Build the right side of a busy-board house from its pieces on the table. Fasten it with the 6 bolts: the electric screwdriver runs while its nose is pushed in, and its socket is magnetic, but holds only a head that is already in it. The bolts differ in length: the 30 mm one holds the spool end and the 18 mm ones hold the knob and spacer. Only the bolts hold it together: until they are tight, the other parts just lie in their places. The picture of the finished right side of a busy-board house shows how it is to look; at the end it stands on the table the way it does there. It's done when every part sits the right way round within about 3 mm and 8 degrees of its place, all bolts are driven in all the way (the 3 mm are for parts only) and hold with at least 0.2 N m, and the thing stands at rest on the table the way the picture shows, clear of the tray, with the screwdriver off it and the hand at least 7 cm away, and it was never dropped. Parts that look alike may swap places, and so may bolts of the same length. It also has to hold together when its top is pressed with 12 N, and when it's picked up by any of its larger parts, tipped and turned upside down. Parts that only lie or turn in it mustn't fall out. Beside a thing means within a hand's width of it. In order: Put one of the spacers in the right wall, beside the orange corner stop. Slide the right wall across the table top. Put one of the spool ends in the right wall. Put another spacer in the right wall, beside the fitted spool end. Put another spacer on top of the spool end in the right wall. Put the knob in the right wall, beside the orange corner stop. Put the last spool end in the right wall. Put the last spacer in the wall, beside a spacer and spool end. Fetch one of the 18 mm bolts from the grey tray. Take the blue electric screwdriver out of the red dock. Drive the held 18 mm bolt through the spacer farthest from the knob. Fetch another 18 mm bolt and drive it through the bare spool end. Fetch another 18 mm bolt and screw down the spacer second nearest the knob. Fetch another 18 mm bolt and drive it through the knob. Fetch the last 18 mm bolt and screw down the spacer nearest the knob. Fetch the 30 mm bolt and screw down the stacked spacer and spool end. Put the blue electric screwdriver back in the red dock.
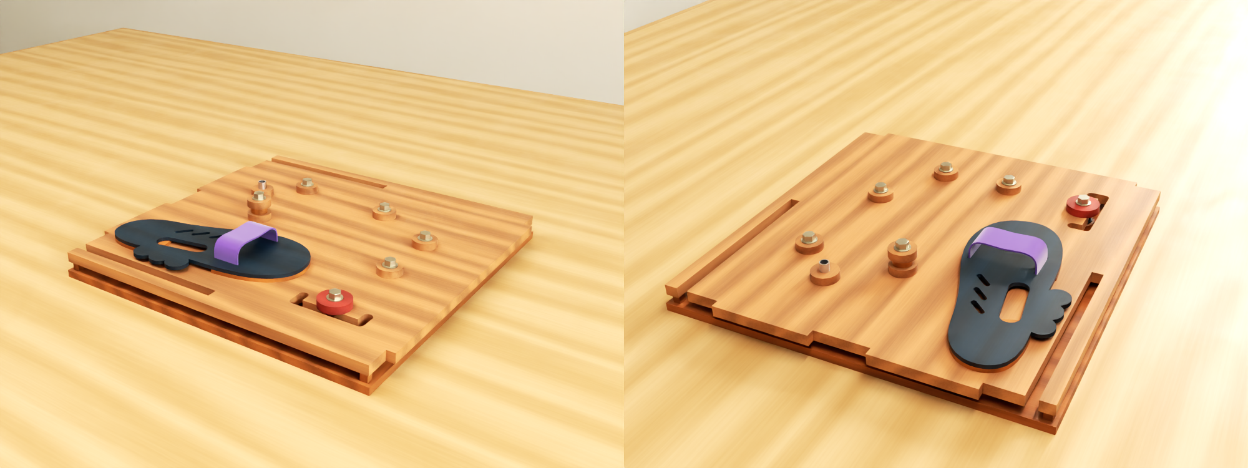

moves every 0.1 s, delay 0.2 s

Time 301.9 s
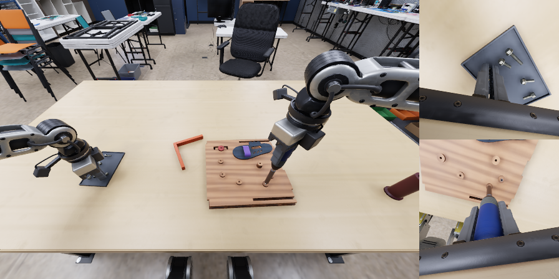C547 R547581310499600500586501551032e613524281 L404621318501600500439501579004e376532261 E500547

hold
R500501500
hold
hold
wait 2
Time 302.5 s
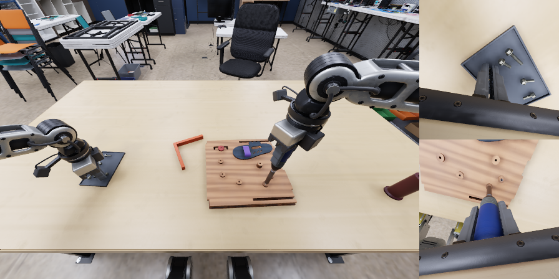C547 R547581310499600500586501551032e613524281 L404621318501600500439501579004e376532261 E500547

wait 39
L501496500
R500503500 L503487501
R500505500 L509479502500501497500
R500506500 L520477505500504492500
R500506501 L530480508501506487500
L534486510501507484500
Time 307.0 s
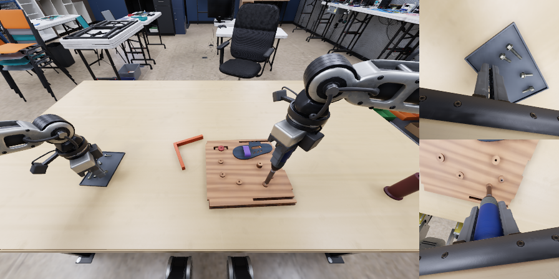C547 R547582310499600500586501551032e613524281 L406616318502600500439501579004e375531260 E500547

L535491511502508483500
R500504500 L536494510502508483500
L536495508503507483500e504501509
R500505499 L536496507503507483500
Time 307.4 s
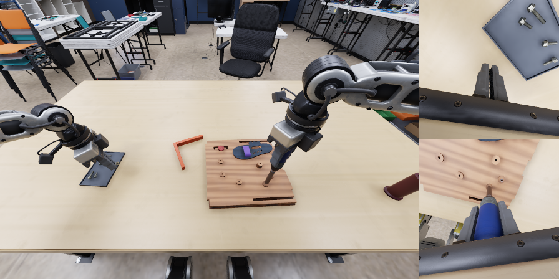C547 R547582310499600499586501551032e613524282 L420609322523597500449512585004e376531262 E500547

L536496506504507483500
L535495506504507483500
L535494507504506483500
L535496507505506483500
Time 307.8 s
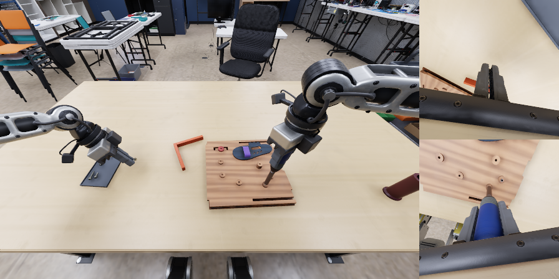C547 R547583310500600500586500551032e613525282 L435608325547588501462519591004e378534265 E500547

L535497507505506483500
L535496507506505483500
L535496507506505483500
R500505500 L534496506506505483500
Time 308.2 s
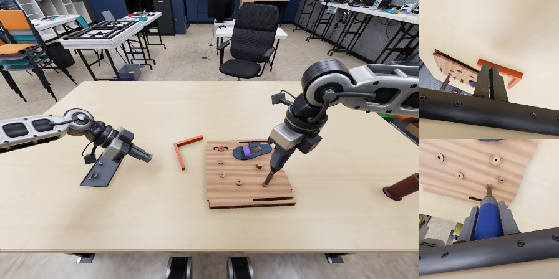C547 R547583310500600500586500551032e613525282 L450606328567574501476520595004e380539269 E500547

L533496507507504483500e510518510
L534496506507504484500
L535496505507504484500
L534496505507503483500
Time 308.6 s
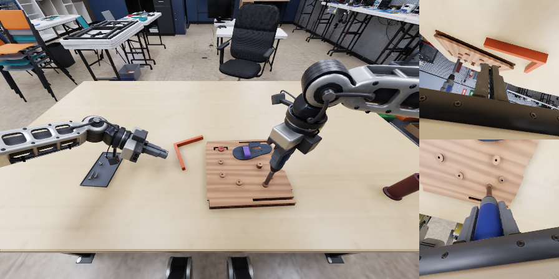C547 R547583310500600500586500551032e613525282 L465604331584555502487515598004e384546273 E500547

L532497504507503483500
R500504501 L533496503507502484500
L533496502507501486500
L529498501504501491500
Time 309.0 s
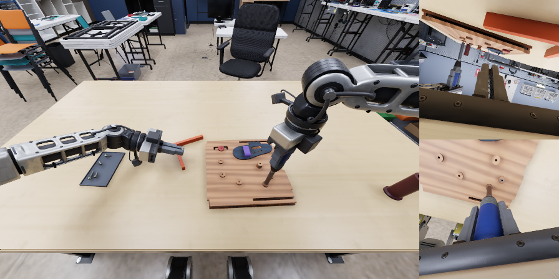C547 R547583310500600500586500551032e613525282 L479602333594533502496507600004e390556277 E500547

L521499501502500496500
R499504500 L510499501501500499500
hold
L500501500
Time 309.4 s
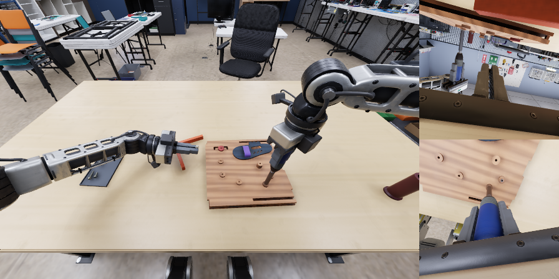C547 R547583310499600499586501551032e613525282 L491601334598519502497501600004e397564279 E500547

R500504501
R500504500
R499504500
R499504500
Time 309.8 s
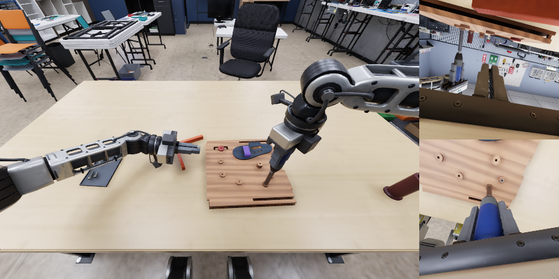C547 R547583310500600500586500551032e613525282 L492601334598519502498500600004e397564279 E500547

hold
R499504501
hold
R500504501
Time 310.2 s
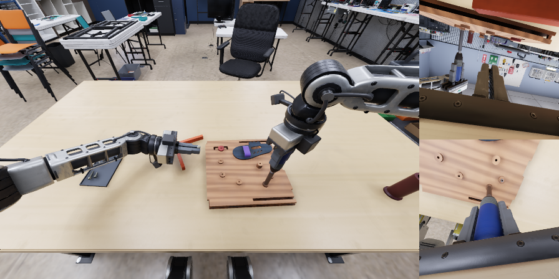C547 R547584310500600500586500551032e613525282 L492601333598519502498500600004e397564279 E500547

hold
hold
R500503500
hold
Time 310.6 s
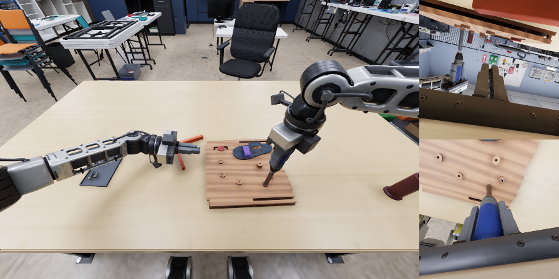C547 R547584310500600499586501551032e613525282 L492601333598519502498500600004e397564279 E500547

hold
hold
hold
hold
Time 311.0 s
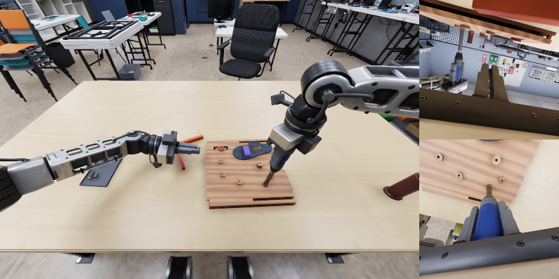C547 R547584310500600500586500551032e613525282 L492601333598519502498500600004e397564279 E500547

hold
hold
hold
hold
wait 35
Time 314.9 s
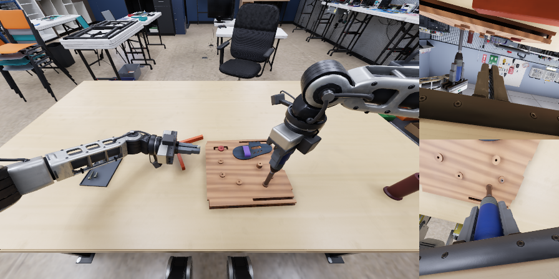C547 R547584310500600500586501551032e613525282 L492601333598519502498500600004e397564279 E500547

hold
hold
hold
R499497501
R498482501
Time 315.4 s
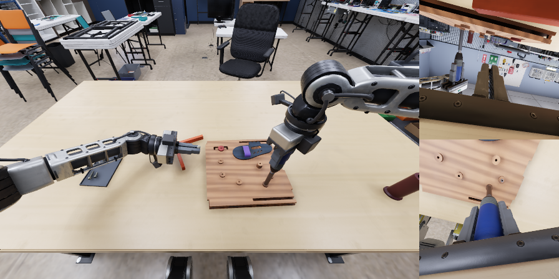C547 R547584310500600500586501551032e613525282 L492601333598519502498500600004e397564279 E500547

R491469504
R477463508
R464469513501500500500
R457476517e462482530
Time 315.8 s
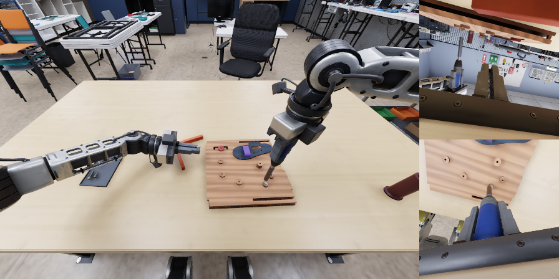C547 R544575311499600500586501551032e612522283 L492601333598519502498500600004e397564279 E500547

R454480519
R452482520
R450485521
R451488521
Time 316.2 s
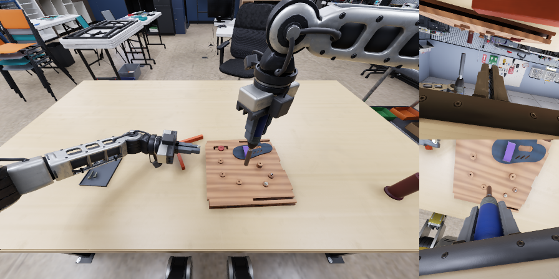C547 R526565318500600500586500551032e597515295 L492600333598519502498501600004e397564279 E500547

R452490520 L500500500
R452492519502500501500
R457495517
R468500513
